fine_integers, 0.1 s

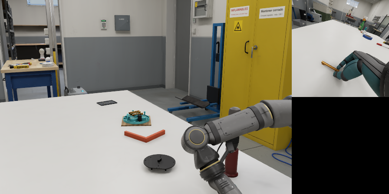R 508 54 13, -43 9 -90, 22 97 -1, 3, tips 13 28 105, 13 51 106, 6 37 63. Base. Camera 939 478 448, -37 -90 -23, -92 39 -1
50757,5442,1274,-3076,-26710,-519,342,1252,2790,10478,1302,5108,10586,556,3676,6258,0,0,0

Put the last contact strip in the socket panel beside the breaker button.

50734,5442,1177,-3076,-26705,-529,542,1247,2599,10394,1287,5131,10542,554,3682,6224,9,21,0
